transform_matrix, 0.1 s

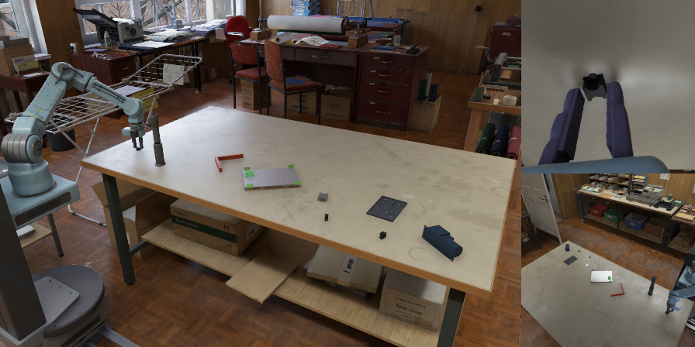R 571 -62 781, 0 0 -100, 28 -96 0, 24. Base. Camera -687 -1577 1543, 75 49 -44, 54 -84 -2
matrix: 0.961 0.275 -0.001 0.571 0.275 -0.961 0.003 -0.062 0.000 -0.004 -1.000 0.781; gripper: 0.024
base: 0.000 0.000 0.000

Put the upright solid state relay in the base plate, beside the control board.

matrix: 0.961 0.276 0.000 0.571 0.276 -0.961 0.003 -0.061 0.001 -0.003 -1.000 0.778
